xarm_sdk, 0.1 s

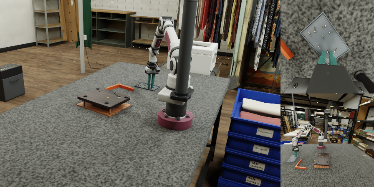R 285 -393 16, 6 -7 -100, -77 -64 0, 12. Camera -286 1144 587, 36 -86 -36, -92 -40 4
arm.set_servo_cartesian([284.7, -392.6, 15.7, -180.0, -5.0, -50.2])
arm.set_gripper_position(129)

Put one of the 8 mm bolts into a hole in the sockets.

arm.set_servo_cartesian([284.8, -392.5, 14.7, -180.1, -5.2, -50.1])
arm.set_gripper_position(108)
